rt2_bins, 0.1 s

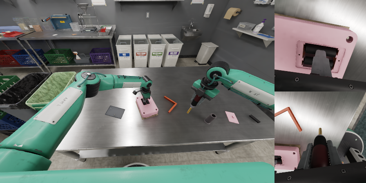R 477 -369 268, -1 1 -100, -87 -50 0, 30. L 645 -82 74, 0 0 -100, 96 27 0, 0. Base. Camera 137 -5 710, 70 -2 -72, -3 -100 0

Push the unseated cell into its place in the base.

0 128 128 128 128 128 128 233 127 130 128 128 128 128 255 128 128 128
